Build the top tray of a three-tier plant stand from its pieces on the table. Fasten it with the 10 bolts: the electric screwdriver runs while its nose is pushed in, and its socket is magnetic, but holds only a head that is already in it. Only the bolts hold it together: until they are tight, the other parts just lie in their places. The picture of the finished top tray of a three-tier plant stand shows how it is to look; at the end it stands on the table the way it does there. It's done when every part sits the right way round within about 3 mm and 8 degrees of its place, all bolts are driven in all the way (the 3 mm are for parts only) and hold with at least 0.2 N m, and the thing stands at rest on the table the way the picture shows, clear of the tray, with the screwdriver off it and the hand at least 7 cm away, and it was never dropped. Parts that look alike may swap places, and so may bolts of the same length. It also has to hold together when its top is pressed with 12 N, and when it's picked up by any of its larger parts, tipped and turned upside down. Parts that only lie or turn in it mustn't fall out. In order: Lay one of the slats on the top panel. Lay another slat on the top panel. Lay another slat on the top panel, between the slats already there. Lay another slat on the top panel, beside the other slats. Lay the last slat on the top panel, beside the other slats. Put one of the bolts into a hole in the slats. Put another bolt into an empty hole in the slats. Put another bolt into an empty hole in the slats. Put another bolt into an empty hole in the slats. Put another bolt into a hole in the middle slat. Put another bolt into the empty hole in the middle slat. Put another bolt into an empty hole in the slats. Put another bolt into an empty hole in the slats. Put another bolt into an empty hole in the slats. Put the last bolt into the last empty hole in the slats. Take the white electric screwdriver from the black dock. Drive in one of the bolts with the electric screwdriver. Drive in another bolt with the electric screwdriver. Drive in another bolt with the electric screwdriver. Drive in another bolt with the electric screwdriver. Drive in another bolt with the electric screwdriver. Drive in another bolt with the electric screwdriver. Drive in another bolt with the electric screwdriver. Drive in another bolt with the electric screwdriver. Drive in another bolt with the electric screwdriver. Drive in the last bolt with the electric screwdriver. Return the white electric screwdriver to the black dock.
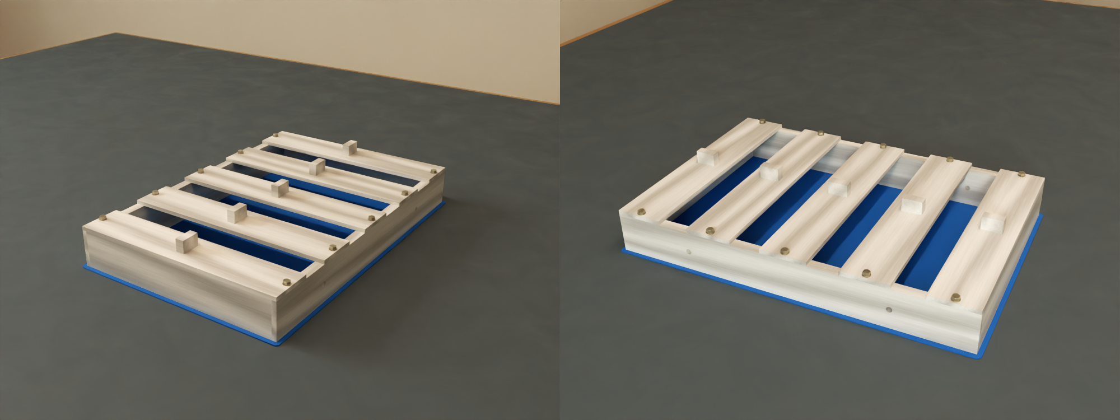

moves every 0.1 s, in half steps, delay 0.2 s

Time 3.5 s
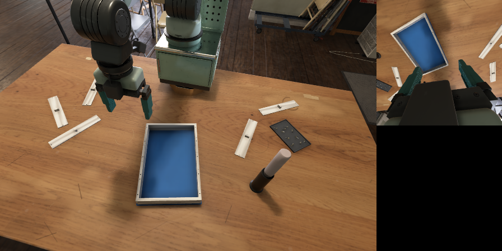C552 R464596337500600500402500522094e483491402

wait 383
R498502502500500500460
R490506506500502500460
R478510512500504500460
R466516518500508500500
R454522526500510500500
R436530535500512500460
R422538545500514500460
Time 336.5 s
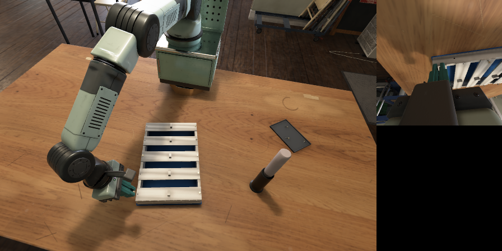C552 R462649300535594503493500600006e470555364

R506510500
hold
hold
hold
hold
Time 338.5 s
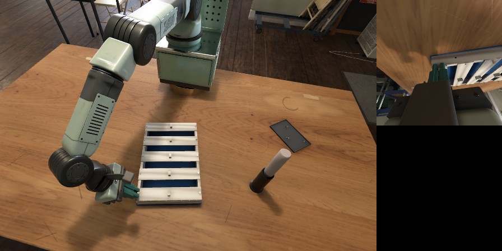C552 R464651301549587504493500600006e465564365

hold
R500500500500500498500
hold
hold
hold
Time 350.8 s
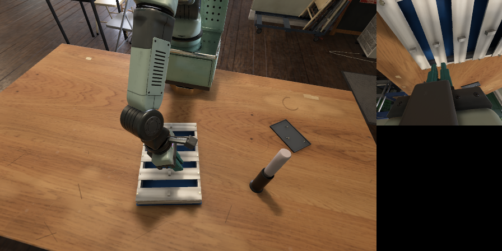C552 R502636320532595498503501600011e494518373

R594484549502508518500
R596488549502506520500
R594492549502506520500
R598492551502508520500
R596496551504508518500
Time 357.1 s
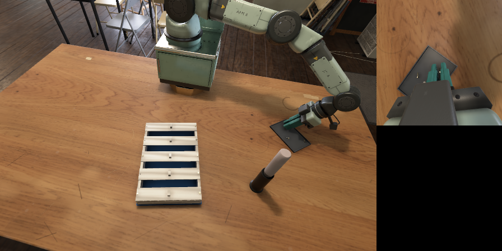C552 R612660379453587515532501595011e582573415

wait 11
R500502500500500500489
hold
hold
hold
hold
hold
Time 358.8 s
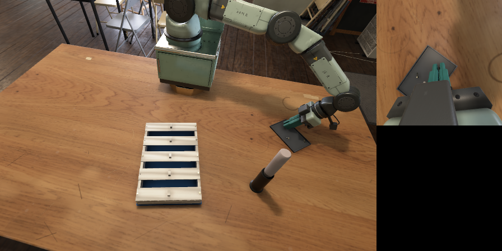C552 R613660379453587515532500595006e582573415

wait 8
R500498500
R500490500
R496480498
R484470492500500498500
R464464484498498494500
R440466475496496490500
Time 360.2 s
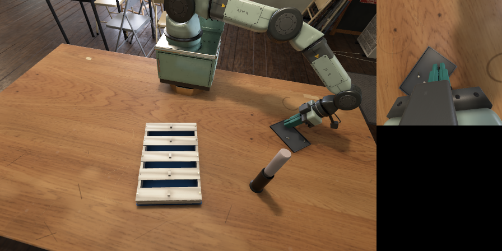C552 R610655378454587515532500595006e583568416

R418472469496496486500
R406478463496496484500
R402480461494496484500
R402482461494494484500
R402482461494494484500e466432480
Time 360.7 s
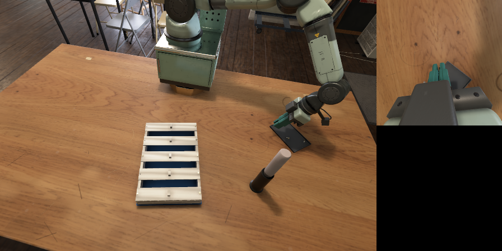C552 R589649370465593510528500596006e580543418

R400482459496496484500
R400482461496496484500
R400484461496496484500
R398484459494494484500
R400484459496494482500
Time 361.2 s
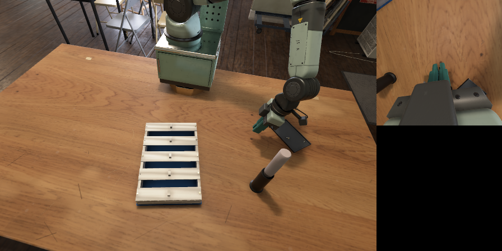C552 R563645359479598505524500597006e568526409

R402484461496496482500
R402488461496496482500
R402492463496496484500
R400492461496496482500
R402492461498496482500
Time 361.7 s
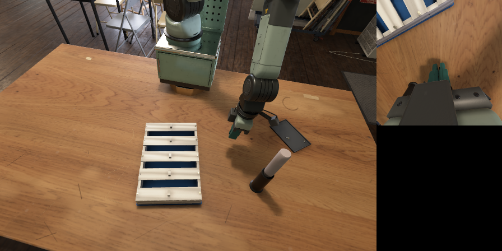C552 R538642349494600501519501598006e546514393

R402494461498494482500
R398498461496494482500
R400498461496496482500
R402498463498496482500
R400500463498496482500
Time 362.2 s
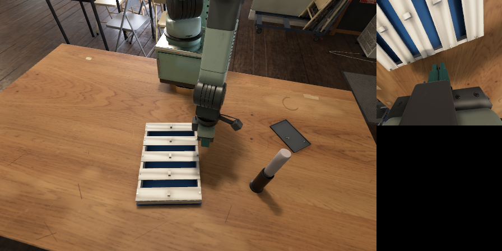C552 R515641340509600498515500599006e515511380

R398504463496494482500
R398506463496494482500
R398506463498496482500
R404504461498496482500
R400504461498496482500
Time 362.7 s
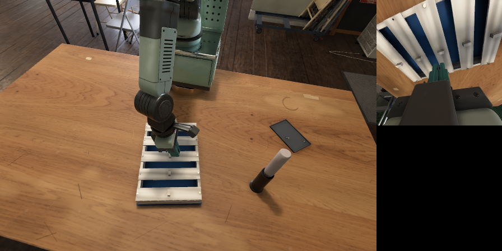C552 R490641330524597497511500599006e486516375

R404504463498496482500
R410506465498496484500
R422508471498496486500
R436512477498496488500
R456516484
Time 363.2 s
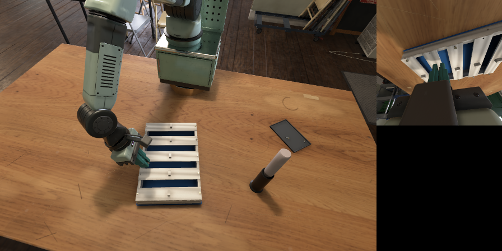C552 R466643321538592497507500600006e466529373

R476520490500500496500
R490522494
R496518498
hold
R500502500
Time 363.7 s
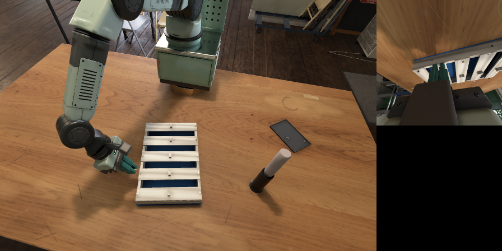C552 R460647318542591497506500600006e461538372

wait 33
R502502500
R508506498
R514510498
R516512498
R512514498
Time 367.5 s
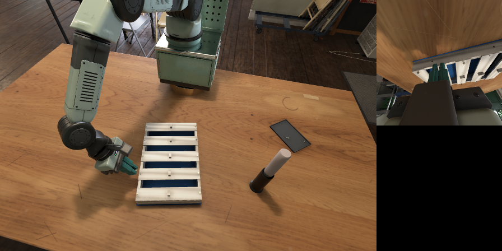C552 R461649318542591497506500600006e461538372

R508512498
R502508498
hold
hold
hold
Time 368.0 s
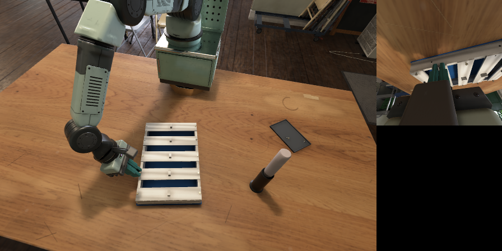C552 R463651318542591497506500600006e462540371

hold
hold
hold
R502502500
R504502498
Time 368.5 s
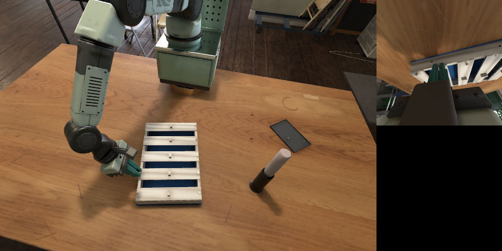C552 R463651318542591497506500600006e462540371

hold
R506502500
hold
R504502500500498498500
R502502500500498492500
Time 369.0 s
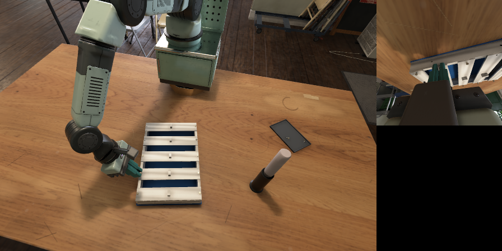C552 R464651317542591497507500600006e462539371

R500502500498500484500
R500504500498502478500
R500504500498500478500
R500504500498500478500
R500502500498500480500
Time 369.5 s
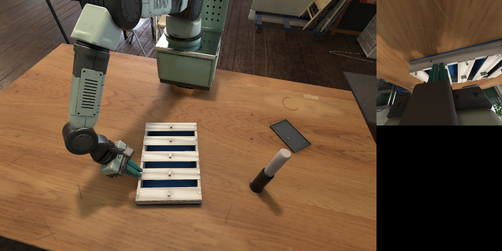C552 R463652317554584497506500600006e456545372

hold
R500500500500500496500
hold
hold
hold
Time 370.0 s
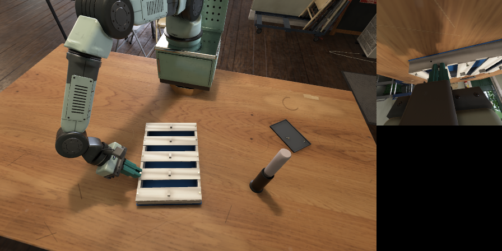C552 R463652317561579496506500600006e452549373

R500500500500500500515
R500500500500500500505
hold
hold
hold
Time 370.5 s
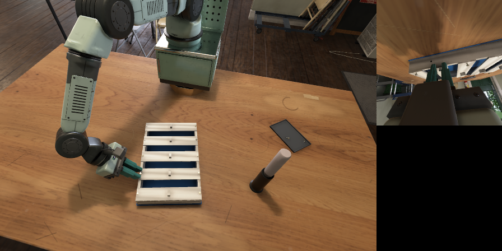C552 R463652317561579496506500600011e452549373

hold
hold
hold
hold
hold
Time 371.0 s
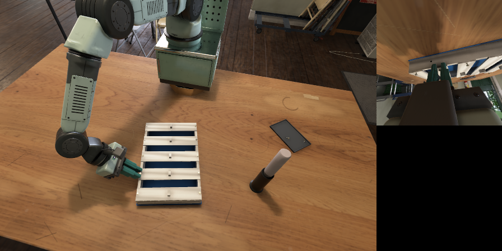C552 R463652317561579496506500600011e453549373

hold
hold
hold
hold
hold
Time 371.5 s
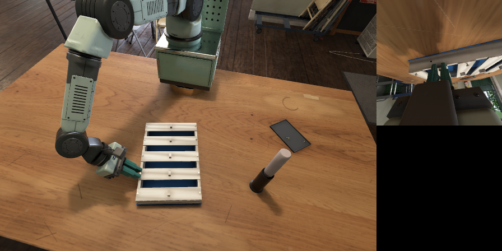C552 R463652317561579496506500600011e453549373

hold
hold
hold
hold
hold
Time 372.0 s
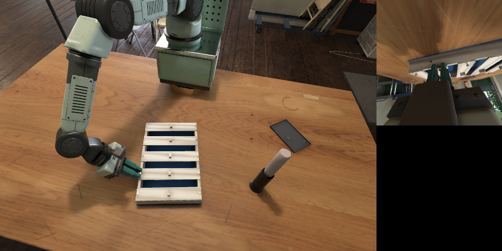C552 R463652317561579496506500600011e453549373

hold
hold
hold
hold
hold
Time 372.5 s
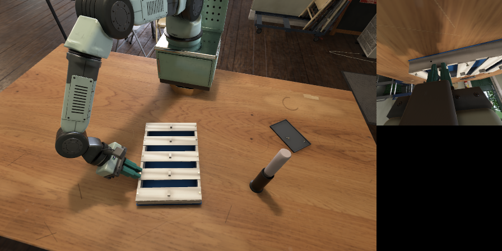C552 R463652317561579496506500600011e453549373

hold
hold
hold
hold
hold
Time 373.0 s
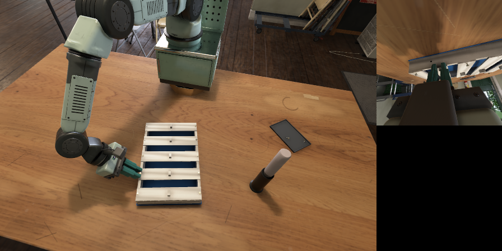C552 R463652317561579496506500600011e453549373

hold
hold
hold
hold
hold
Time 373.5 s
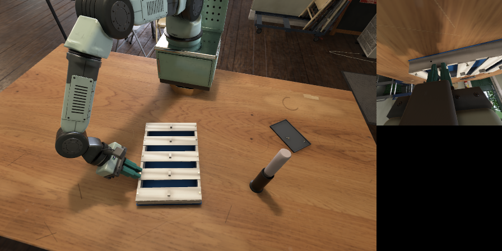C552 R463652317561579496506500600011e453549373

hold
hold
hold
hold
hold
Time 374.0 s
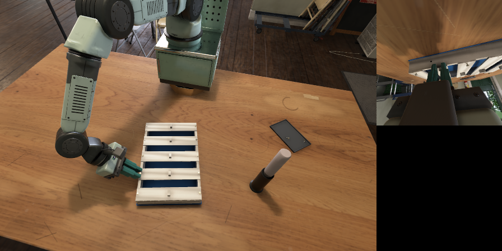C552 R463652317561579496506500600011e453549373

hold
hold
hold
hold
hold
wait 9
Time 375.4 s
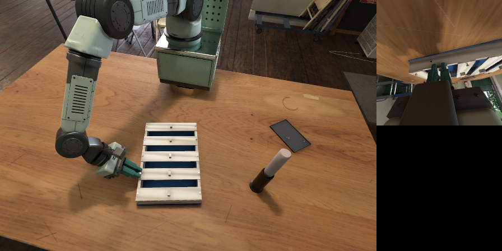C552 R463652317561579496506500600011e453549373

hold
hold
hold
hold
hold
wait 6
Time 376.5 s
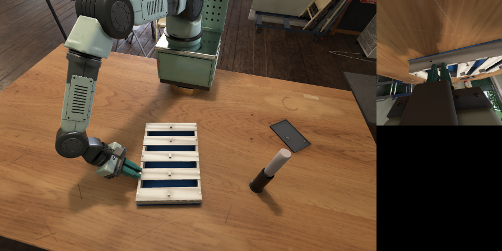C552 R463652317561579496506500600011e453549373

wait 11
R500494500
R500486500
R512474504500500502500
R528466508500502504500
R554464514502504510500
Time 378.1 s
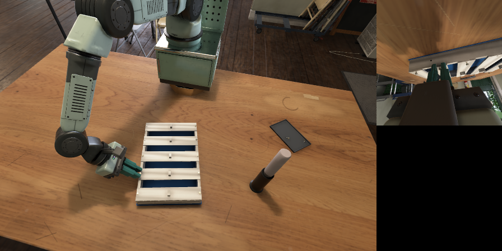C552 R464649318561579496506500600011e453546374

R574468521502504514500
R590472525502504518500
R592474529502506518500
R596472529502506518500
R598472531502506520500
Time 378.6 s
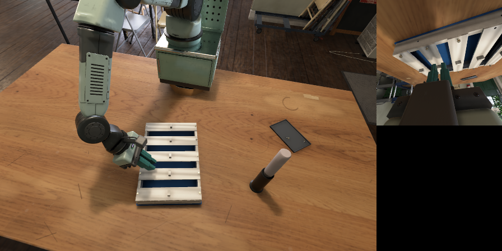C552 R480642322552585495510500600011e466527375

R596474531504504520500
R598474533504504518500
R598476533504506518500
R602478531502506518500
R602482531504506520500
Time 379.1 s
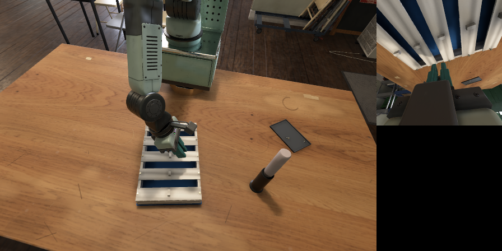C552 R505635331537593494515500599011e489511379

R602486531504506520500
R600492531504506520500
R598496531504506518500
R602502533504506520500
R602504533504506520500
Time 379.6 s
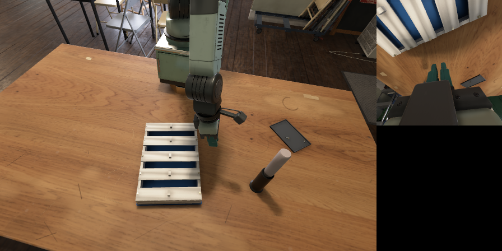C552 R533631340519598496521500598011e518505386

R602510533504504520500
R600512531506506518500
R602518531506506518500
R600520531504506520500
R598526533504506520500
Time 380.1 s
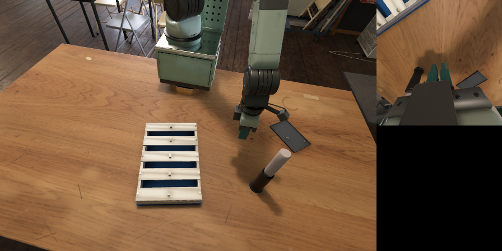C552 R557633347503600499525500597011e548511398

R598528533506506518500
R598530531506506518500
R600530531506506518500
R600530533506506518500
R596530531506506516500
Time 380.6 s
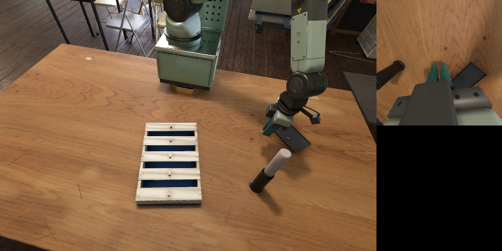C552 R584641357485599505531500595011e569528409

R584526527504504514500
R572524523504504514500
R558522520504504510500
R544524516504502506500
R524520508502500504500
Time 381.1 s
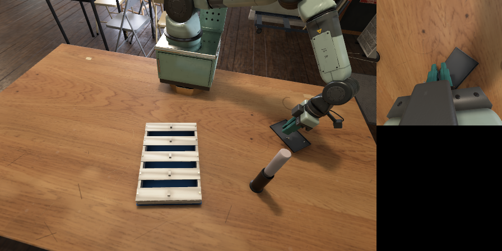C552 R604647363473596509534501594011e579547412

R510518502
R502512498
hold
hold
hold
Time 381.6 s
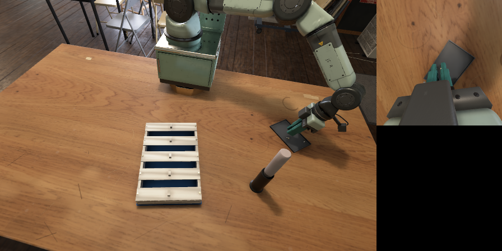C552 R608651364471595510535500594011e580554411

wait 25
R500504500
R500512500
R500524500
R500534500
R502536500
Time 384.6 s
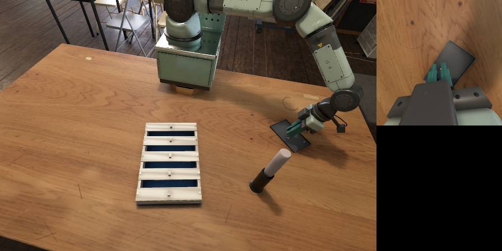C552 R608654364471595510535500594011e580555411

R502530502
R502520502
R500514500
R500508500
hold
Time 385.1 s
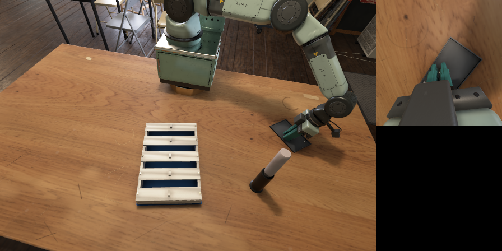C552 R608660365471595510535500594011e580561410

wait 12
R500502500500500500489
hold
hold
hold
hold
hold
hold
hold
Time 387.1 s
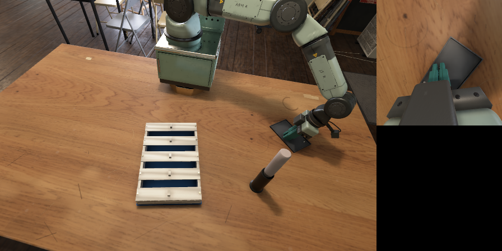C552 R608660365471595511535500594006e580561410

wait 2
R500502500
R500496500
R500490500
R500484500500498498500
R500484500500496500500
R500488500500488500500
R500492498500478500500
R500494498500470500500
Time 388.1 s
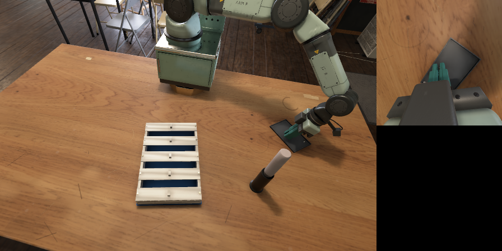C552 R608657364471595509531500595006e580558411

R500496496500466500500
R500498496500462500500
R498500496500462500500
R500500498500462500500
R502498496500462500500
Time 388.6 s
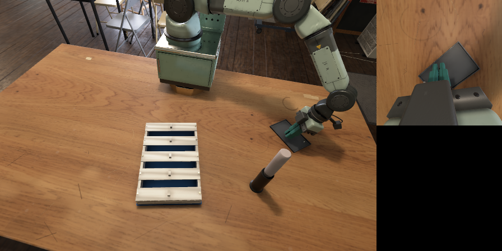C552 R608657364469595500501500600006e581555413

R500498496500462500500
R500500496500462500500
R502502498500462500500
R502502496500462500500
R502502496500462500500
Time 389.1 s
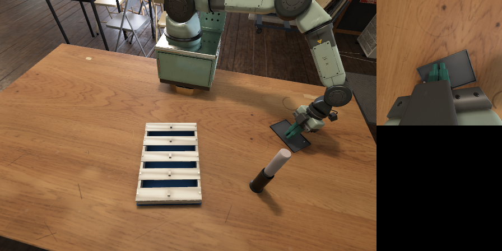C552 R609657363471595489465500594006e581551416

R500502496500464500500
R502502498498466500500
R502504498498470500500
R500508498500478500500
R500512498500488500500
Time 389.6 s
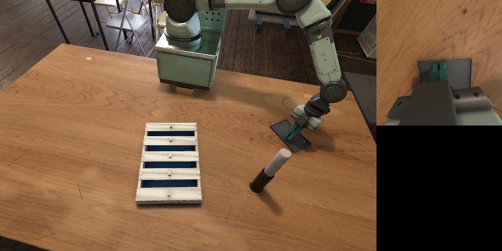C552 R609657362475595481441500581006e582548418

R498514500500496500500
R500514502500498500514
R500510500500500500505
hold
hold
